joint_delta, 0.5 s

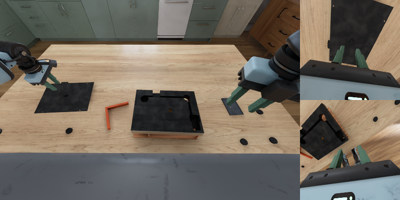R joints 129 63 -79 135 -70 101 -82, 342 -253 296, 0 0 -100, -39 -92 0, 46. L joints 104 61 -84 70 -96 78 -77, 575 513 112, 11 2 -99, -99 -6 -11, 34. Torso joints 416. Base. Head 0 56. Camera 181 0 551, 56 0 -83, 0 -100 0

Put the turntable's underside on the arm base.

R432701438514382457423500 L486493476489504463501500 T501
